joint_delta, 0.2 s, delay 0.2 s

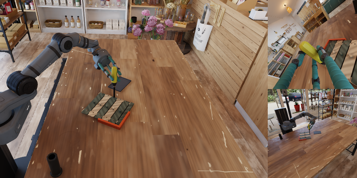R joints -48 -2 57 64 -110 122 -97, 619 231 167, 49 -84 -24, -87 -50 0, 45. Torso joints 584. Base. Camera 590 -722 802, 11 79 -60, 99 -9 6

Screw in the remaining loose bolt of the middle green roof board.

R502498507502506495511485
